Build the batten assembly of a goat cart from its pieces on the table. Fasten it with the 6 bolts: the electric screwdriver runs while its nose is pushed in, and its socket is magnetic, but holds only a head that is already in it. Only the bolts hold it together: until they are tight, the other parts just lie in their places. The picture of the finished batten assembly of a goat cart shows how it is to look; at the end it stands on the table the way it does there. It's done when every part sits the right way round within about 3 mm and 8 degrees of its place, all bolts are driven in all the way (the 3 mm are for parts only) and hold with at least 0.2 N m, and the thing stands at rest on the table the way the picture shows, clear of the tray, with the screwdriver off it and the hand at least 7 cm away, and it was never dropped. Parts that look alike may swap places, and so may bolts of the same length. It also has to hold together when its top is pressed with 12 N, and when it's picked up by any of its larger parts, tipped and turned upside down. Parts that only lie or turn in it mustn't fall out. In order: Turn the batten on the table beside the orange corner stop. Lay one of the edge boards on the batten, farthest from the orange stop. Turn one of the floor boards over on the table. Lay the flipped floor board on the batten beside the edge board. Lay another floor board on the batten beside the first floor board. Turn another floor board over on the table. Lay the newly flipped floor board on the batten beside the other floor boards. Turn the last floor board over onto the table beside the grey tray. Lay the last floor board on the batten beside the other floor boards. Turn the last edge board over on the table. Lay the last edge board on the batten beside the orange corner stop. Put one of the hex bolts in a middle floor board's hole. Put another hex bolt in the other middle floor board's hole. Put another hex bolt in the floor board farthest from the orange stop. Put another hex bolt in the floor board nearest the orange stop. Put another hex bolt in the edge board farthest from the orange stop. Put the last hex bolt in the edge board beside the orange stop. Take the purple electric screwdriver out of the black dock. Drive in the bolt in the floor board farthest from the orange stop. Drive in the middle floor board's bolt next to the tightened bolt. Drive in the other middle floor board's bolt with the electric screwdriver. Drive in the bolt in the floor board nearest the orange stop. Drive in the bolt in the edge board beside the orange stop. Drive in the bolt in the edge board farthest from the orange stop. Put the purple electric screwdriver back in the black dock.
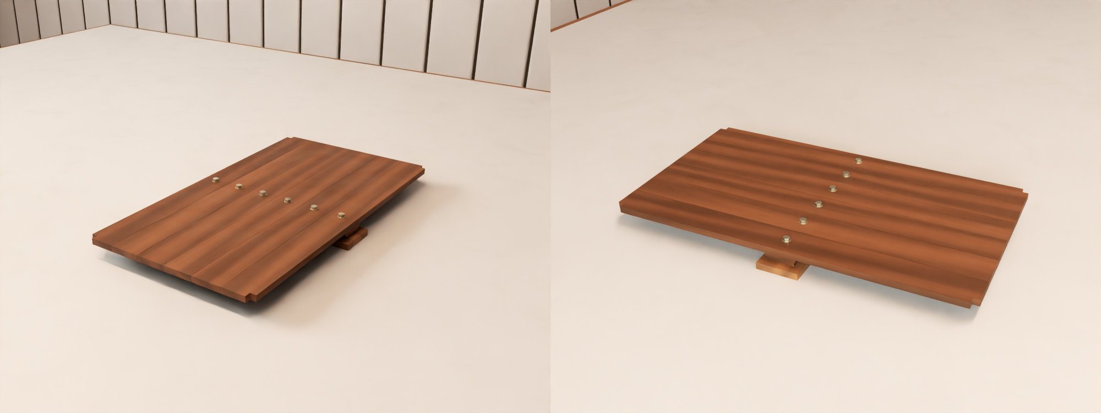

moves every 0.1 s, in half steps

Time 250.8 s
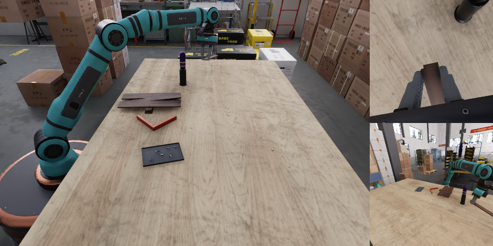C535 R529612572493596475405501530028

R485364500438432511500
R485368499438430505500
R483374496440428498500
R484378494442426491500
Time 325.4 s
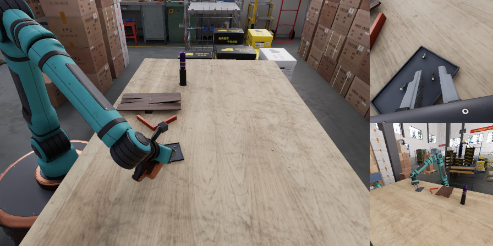C535 R485639401539565566586500449024

R498506504499506498500
R498510504499508498500
R498512504499508498500
R501510502
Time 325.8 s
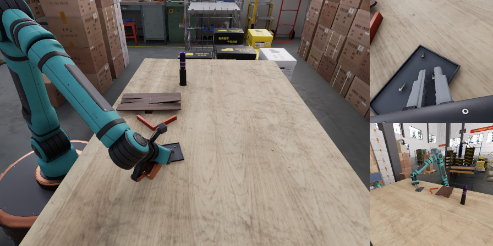C535 R485641401541565564584500446012

R501510502
R499508503
R497508502
R497506502
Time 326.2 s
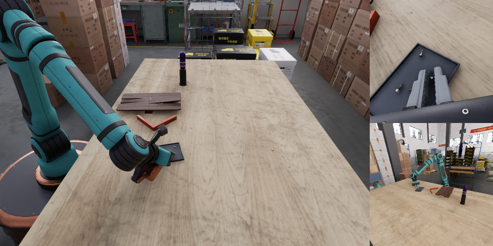C535 R485643401542564564583499445012

R496504501
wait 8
R499500503
R499498503
hold
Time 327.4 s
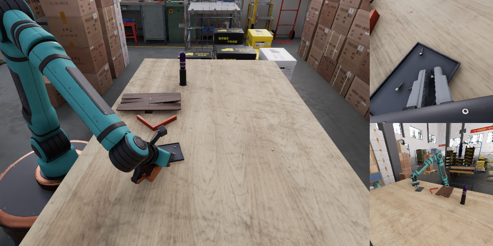C535 R485643401543564564583500445012

R498498501500500500488
R498498501
hold
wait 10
R498496501
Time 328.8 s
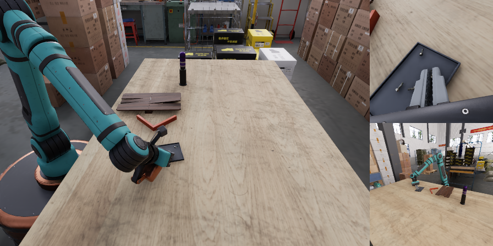C535 R485643401542564564583500445006

R499486503
R501470504498498501500
R496444512493488504500
R488424525486476507500
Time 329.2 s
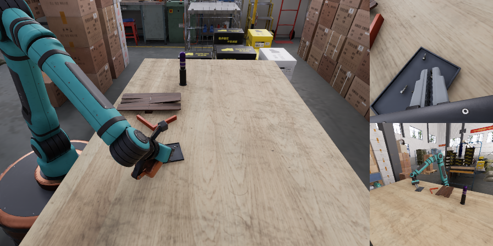C535 R485639402541565564584500446006

R480416553476460511500
R471424582468446512500
R467444604460436514500
R465464611455430511500
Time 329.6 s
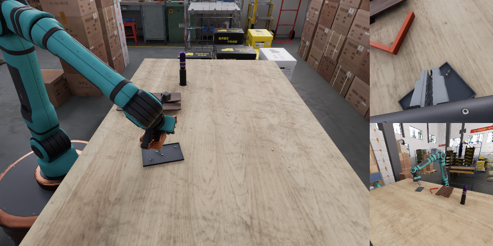C535 R480626416514581557597499478006

R463482610454428507500
R464490606453426500500
R462498602454426495500
R462500600453426489500
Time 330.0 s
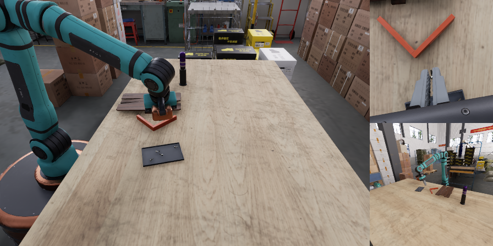C535 R474625435493594533597499523006

R462498601454428484500
R464496602456428479500
R465494603459428474500
R466496602462426470500
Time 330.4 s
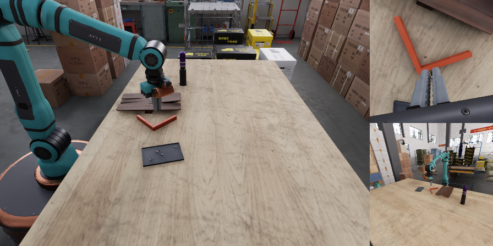C535 R468625453498600503578500563006

R464498602467426464500
R461498602471426460500
R457498606477428459500
R456500613482430456500
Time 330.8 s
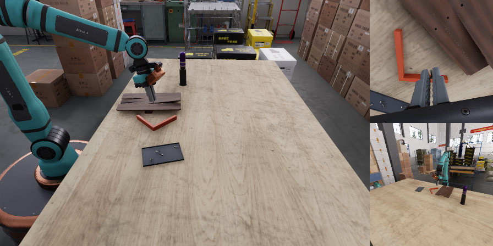C535 R462624471523597489542500591006

R458508620488432456500
R462518619492436458500
R468534599496446466500
R475546572499460474500
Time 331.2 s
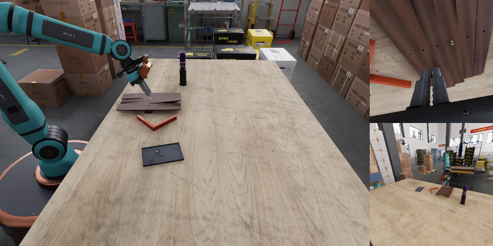C535 R455628491548588496507501600006

R484550540503478486500
R491540516
R496524502
R498510498
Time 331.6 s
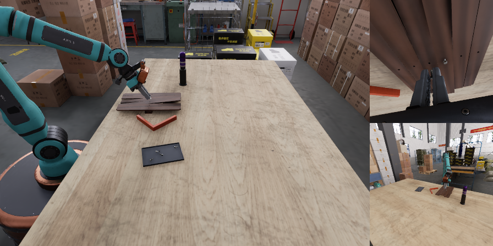C535 R454635494552586500500500600006

R498500498500500500500
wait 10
R498500500
R496506500
R496510498
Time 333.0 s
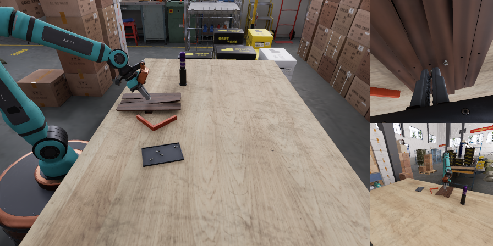C535 R453636494552586500500500600006

R494512498
R496510498
R496508500
R500504500
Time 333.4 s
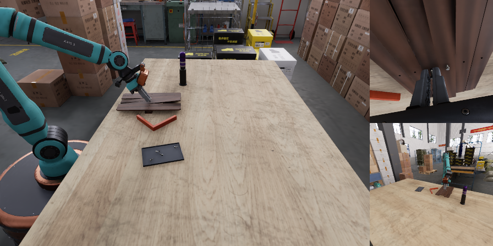C535 R453638494552586500500500600006

R500502500
R498500502
R496500502
R494500500
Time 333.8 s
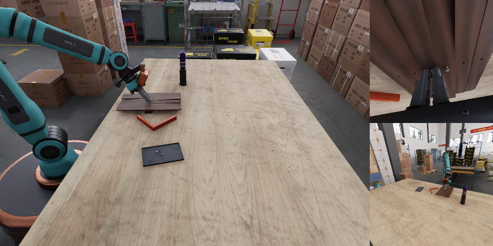C535 R453638494552586500500500600006

R496500496
R498500496
hold
R502500500
